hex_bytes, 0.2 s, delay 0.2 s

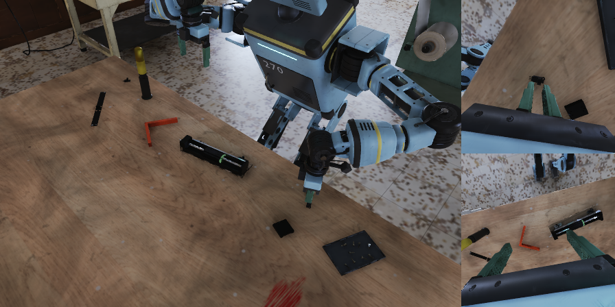R -122 574 1098, 0 100 0, 72 0 -70, 110. L 252 836 698, 1 100 0, -30 0 -96, 18. Base. Camera 879, 0 68 73, 100 -1 0

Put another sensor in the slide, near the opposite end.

80080080080080080000080C80485E800800800D64800800800
